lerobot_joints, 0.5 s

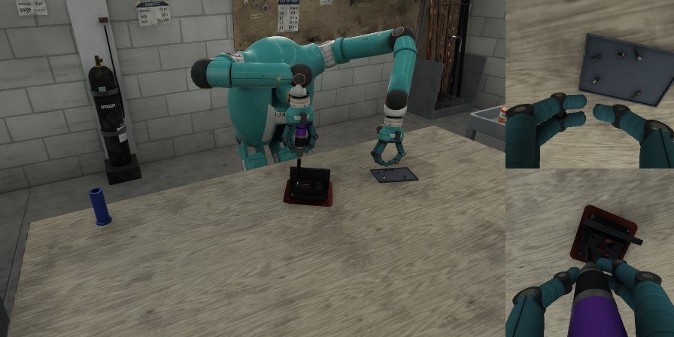R joints 109 64 -76 95 101 -89 -23, 528 -179 186, -2 3 -100, 21 98 3, 21, tips 0 -20 145, 12 16 146, -12 20 145. L joints 124 55 -120 90 -70 44 128, 581 163 63, 15 -13 -98, 21 97 -10, 7, tips 0 12 129, 12 -12 131, -12 -12 131. Torso joints 419. Base. Camera 1411 -722 664, -81 35 -47, 41 91 -3
{"right_j1.pos": 109.1, "right_j2.pos": 63.7, "right_j3.pos": -75.9, "right_j4.pos": 94.7, "right_j5.pos": 101.1, "right_j6.pos": -89.0, "right_j7.pos": -22.6, "right_grip.pos": 16, "right_thumb_x.pos": 0.0, "right_thumb_y.pos": -19.8, "right_thumb_z.pos": 144.9, "right_index_x.pos": 11.5, "right_index_y.pos": 16.1, "right_index_z.pos": 145.7, "right_middle_x.pos": -11.5, "right_middle_y.pos": 19.9, "right_middle_z.pos": 145.3, "left_j1.pos": 123.6, "left_j2.pos": 54.9, "left_j3.pos": -120.5, "left_j4.pos": 90.2, "left_j5.pos": -70.2, "left_j6.pos": 44.2, "left_j7.pos": 128.3, "left_grip.pos": 5, "left_thumb_x.pos": 0.0, "left_thumb_y.pos": 12.4, "left_thumb_z.pos": 129.3, "left_index_x.pos": 11.5, "left_index_y.pos": -11.5, "left_index_z.pos": 130.6, "left_middle_x.pos": -11.5, "left_middle_y.pos": -11.5, "left_middle_z.pos": 130.9, "t1.pos": 419.0, "forward.pos": 0.0, "left.pos": 0.0, "turn_left.pos": 0.0}

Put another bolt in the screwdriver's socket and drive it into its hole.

{"right_j1.pos": 109.2, "right_j2.pos": 63.8, "right_j3.pos": -75.8, "right_j4.pos": 94.7, "right_j5.pos": 101.2, "right_j6.pos": -89.1, "right_j7.pos": -22.6, "right_grip.pos": 5, "right_thumb_x.pos": 0.0, "right_thumb_y.pos": 7.9, "right_thumb_z.pos": 131.6, "right_index_x.pos": 11.5, "right_index_y.pos": -3.8, "right_index_z.pos": 136.7, "right_middle_x.pos": -11.5, "right_middle_y.pos": -6.3, "right_middle_z.pos": 133.2, "left_j1.pos": 123.0, "left_j2.pos": 53.1, "left_j3.pos": -121.7, "left_j4.pos": 89.2, "left_j5.pos": -71.0, "left_j6.pos": 43.7, "left_j7.pos": 133.2, "left_grip.pos": 5, "left_thumb_x.pos": 0.0, "left_thumb_y.pos": 12.0, "left_thumb_z.pos": 129.6, "left_index_x.pos": 11.5, "left_index_y.pos": -11.0, "left_index_z.pos": 130.5, "left_middle_x.pos": -11.5, "left_middle_y.pos": -11.2, "left_middle_z.pos": 131.0, "t1.pos": 419.1, "forward.pos": 0.0, "left.pos": 0.0, "turn_left.pos": 0.0}
